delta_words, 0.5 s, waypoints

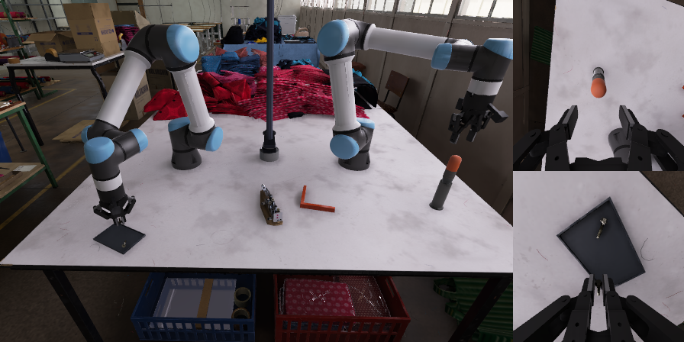R -480 621 720, -9 99 6, -86 -5 -51, 11. L 691 392 851, 0 100 0, -97 0 -23, 60. Camera 686, -1 52 85, 100 1 0

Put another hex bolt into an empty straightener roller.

R right 74 up 16 away 12 tipaway 4 ccw 35 tipleft 8 close 2 L right 0
